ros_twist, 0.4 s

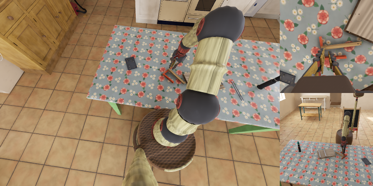R 510 -293 863, 9 2 -100, -94 -33 -9, 14. Base. Camera 33 169 1644, 38 -13 -91, -31 -95 0

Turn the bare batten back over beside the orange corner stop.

twist: {linear: {x: -0.071, y: -0.037, z: 0.005}, angular: {x: 0.05, y: 0.06, z: -0.99}}
gripper: {position: 0.032}
cmd_vel: {linear: {x: 0.000, y: 0.000}, angular: {z: 0.000}}
